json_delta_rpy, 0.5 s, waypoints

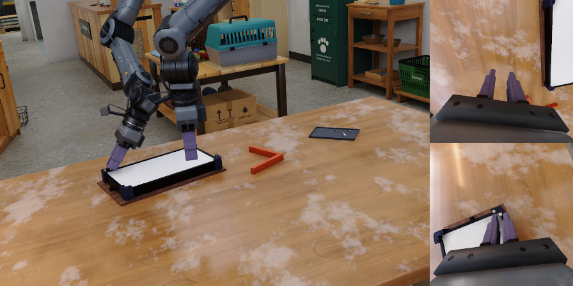R 424 4 54, 56 -15 -81, -27 -96 -1, 12. L 347 324 153, 0 0 -100, -49 -87 0, 28. Base. Camera 910 1292 583, -51 -78 -35, -81 58 -10

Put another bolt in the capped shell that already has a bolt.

{"right": {"position": {"x": -0.7, "y": -1.7, "z": 10.5}, "rotation": {"roll": -0.1, "pitch": 0.1, "yaw": 0.0}}, "left": {"position": {"x": -26.3, "y": -2.9, "z": -3.5}, "rotation": {"roll": -0.3, "pitch": 1.8, "yaw": 1.5}, "grip": 0.26}, "base": {"forward": -0.1, "left": -0.1, "turn_left": 0.0}}
